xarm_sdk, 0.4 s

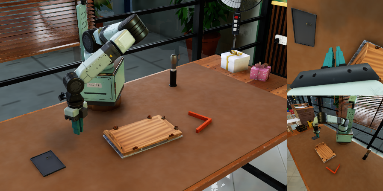R 14 -459 114, -3 1 -100, 32 95 0, 11. Camera 485 -1601 875, -14 88 -45, 99 15 -2
arm.set_servo_cartesian([14.4, -458.6, 114.1, 179.9, -1.8, 161.2])
arm.set_gripper_position(102)

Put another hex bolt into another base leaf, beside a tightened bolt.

arm.set_servo_cartesian([-38.1, -491.9, 104.7, 179.9, -1.0, 133.1])
